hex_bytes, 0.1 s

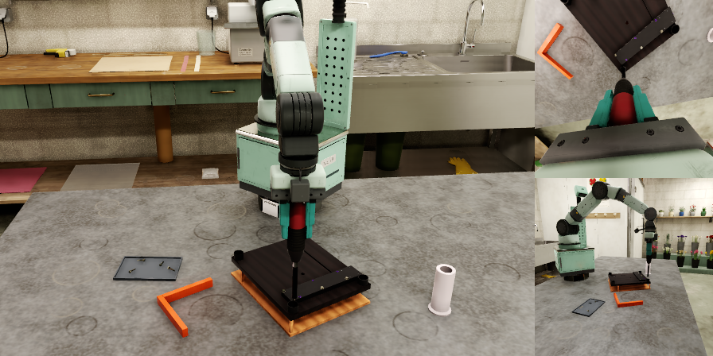R 54 476 841, 0 100 -1, 100 0 6, 34. Camera 712, 0 40 92, 100 0 0

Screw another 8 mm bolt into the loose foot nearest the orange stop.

800800800800800800FFF
